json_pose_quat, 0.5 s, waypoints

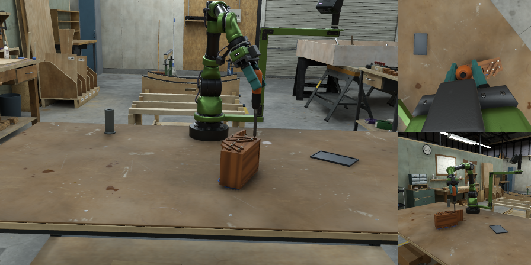R 437 142 294, 27 47 -84, 89 -46 2, 34. Camera 1688 -30 473, -97 -1 -26, -1 100 3
{"arm": {"position": [0.437, 0.142, 0.294], "rotation": [0.137, -0.819, -0.499, -0.246], "gripper": 0.034}}

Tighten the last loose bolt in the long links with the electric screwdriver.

{"arm": {"position": [0.437, 0.142, 0.287], "rotation": [0.139, -0.821, -0.499, -0.240], "gripper": 0.000}}
